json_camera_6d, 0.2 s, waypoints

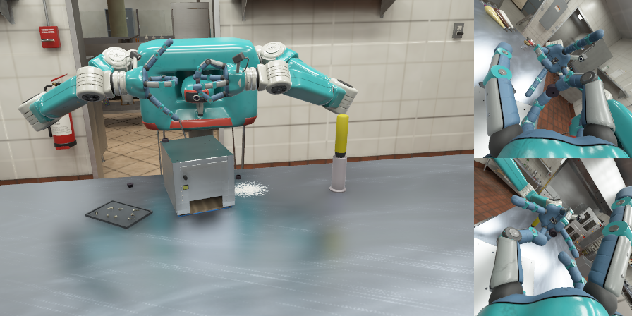R -152 -196 973, 99 -6 11, 13 33 -94, 28, tips 0 -21 111, 96 0 108, 0 21 111, -96 0 109. L -106 -194 977, -99 8 -11, -3 -94 -35, 14, tips 0 14 110, 78 0 121, 0 -13 111, -86 0 117. Base. Camera 1229, -2 -94 -33
{"right": {"position": [-0.152, -0.196, 0.973], "rotation": [-0.021, -0.942, -0.334, 0.128, 0.329, -0.936], "gripper": 0.028, "thumb": [0.000, -0.021, 0.111], "index": [0.096, 0.000, 0.108], "middle": [0.000, 0.021, 0.111], "ring": [-0.096, 0.000, 0.109]}, "left": {"position": [-0.106, -0.194, 0.977], "rotation": [0.130, 0.345, -0.930, -0.034, -0.935, -0.352], "gripper": 0.014, "thumb": [0.000, 0.014, 0.110], "index": [0.078, 0.000, 0.121], "middle": [0.000, -0.013, 0.111], "ring": [-0.086, 0.000, 0.117]}, "base": [0.000, 0.000, 0.000]}

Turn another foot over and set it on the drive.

{"right": {"position": [-0.151, -0.196, 0.973], "rotation": [-0.020, -0.942, -0.335, 0.128, 0.329, -0.935], "gripper": 0.028, "thumb": [0.000, -0.020, 0.111], "index": [0.096, 0.000, 0.109], "middle": [0.000, 0.020, 0.111], "ring": [-0.096, 0.000, 0.109]}, "left": {"position": [-0.113, -0.195, 0.975], "rotation": [0.130, 0.331, -0.934, -0.024, -0.941, -0.337], "gripper": 0.000, "thumb": [0.000, 0.011, 0.109], "index": [0.079, 0.000, 0.121], "middle": [0.000, -0.009, 0.108], "ring": [-0.086, 0.000, 0.117]}, "base": [0.000, 0.000, 0.000]}
